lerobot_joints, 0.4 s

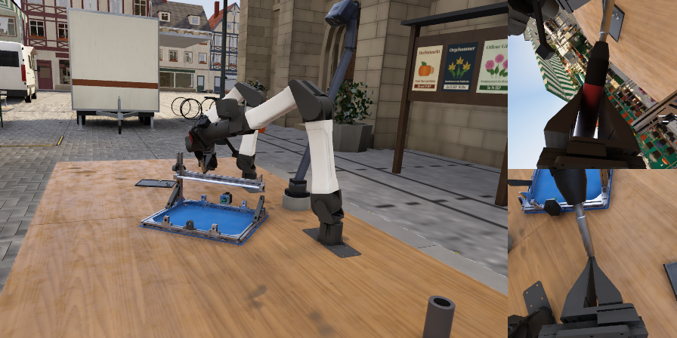R joints -36 -8 140 64 48 75, 264 -268 84, 22 66 -71, 90 -41 -11, 2. L joints 60 12 109 -16 94 41, 321 -179 200, 55 -80 -24, 54 56 -62, 31. Camera 655 1112 408, -39 -90 -21, -92 39 5
{"right_j1.pos": -35.8, "right_j2.pos": -7.6, "right_j3.pos": 139.7, "right_j4.pos": 64.3, "right_j5.pos": 48.2, "right_j6.pos": 75.0, "right_grip.pos": 3, "left_j1.pos": 59.7, "left_j2.pos": 11.6, "left_j3.pos": 108.6, "left_j4.pos": -16.1, "left_j5.pos": 94.2, "left_j6.pos": 41.1, "left_grip.pos": 41}

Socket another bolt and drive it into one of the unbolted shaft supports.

{"right_j1.pos": -35.8, "right_j2.pos": -7.3, "right_j3.pos": 139.7, "right_j4.pos": 64.4, "right_j5.pos": 48.2, "right_j6.pos": 74.9, "right_grip.pos": 18, "left_j1.pos": 59.7, "left_j2.pos": 11.6, "left_j3.pos": 108.6, "left_j4.pos": -16.2, "left_j5.pos": 94.1, "left_j6.pos": 41.1, "left_grip.pos": 28}
